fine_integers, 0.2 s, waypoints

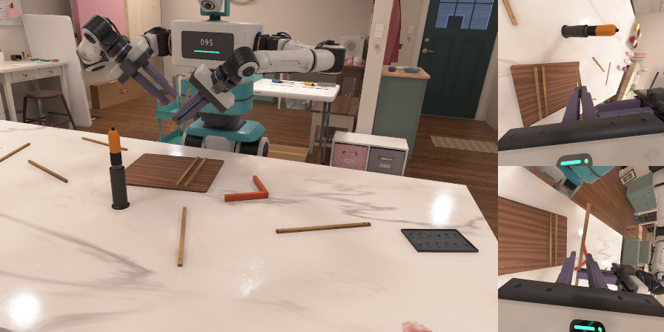R 457 11 268, -35 61 -71, 0 76 65, 26. L 505 64 221, 0 -75 -66, 35 -62 70, 6. Base. Camera 1454 561 495, -89 -26 -37, -30 95 4
45723,1130,26787,1737,-26222,-9718,2623,50505,6419,22125,22582,4102,-1910,605,0,0,0

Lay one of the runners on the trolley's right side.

45082,2410,25487,1734,-26224,-9715,2623,50507,6416,22127,22592,4091,-1908,0,0,0,0
